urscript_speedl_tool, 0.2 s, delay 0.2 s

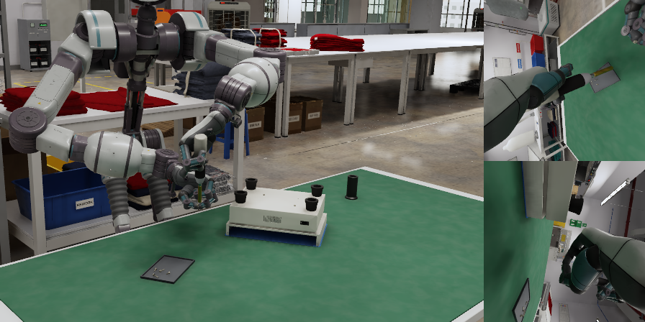R -114 597 1675, 2 35 -94, 98 -20 -5, 0, tips 24 50 133, 28 66 135, 9 55 85. L -89 446 1506, 18 72 -67, 98 -19 6, 0, tips 84 -118 98, 31 -52 101, 7 -52 91. Base. Camera 715, 1 26 97, 100 -3 0

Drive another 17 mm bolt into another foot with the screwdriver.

speedl(in_tool([-0.003, 0.018, -0.043, -0.16, -0.25, -0.17]), a=5) # right
rq_move(254) # right
set_thumb([0.000, 0.000, 0.000]) # right
set_index([0.000, 0.000, 0.000]) # right
set_middle([0.000, 0.000, 0.000]) # right
speedl(in_tool([-0.009, -0.027, 0.003, -0.01, 0.02, 0.00]), a=5) # left
rq_move(255) # left
set_thumb([0.000, 0.000, 0.000]) # left
set_index([0.000, 0.000, 0.000]) # left
set_middle([0.000, 0.000, 0.000]) # left
set_base([0.000, 0.000, 0.00])
